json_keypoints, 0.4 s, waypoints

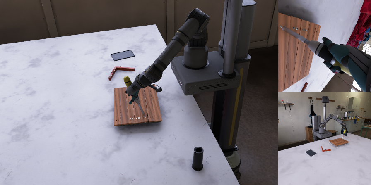R 451 207 918, -2 -79 -61, 91 23 -33, 0, tips 57 80 65, 18 26 65, 4 24 52. Base. Camera 575 1418 1802, -10 -80 -59, -98 18 -6
{"arm": {"points": [454.0, 302.0, 991.7, 442.0, 204.6, 921.8, 460.2, 209.2, 915.1], "thumb": [57.1, 79.7, 65.3], "index": [17.8, 25.7, 64.6], "middle": [4.0, 23.7, 52.4]}, "base": [0.0, 0.0, 0.000]}

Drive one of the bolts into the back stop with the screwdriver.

{"arm": {"points": [396.8, 336.0, 990.0, 401.8, 228.7, 935.6, 421.3, 232.5, 933.4], "thumb": [54.5, 80.3, 66.6], "index": [17.5, 25.4, 58.1], "middle": [4.4, 26.6, 48.9]}}
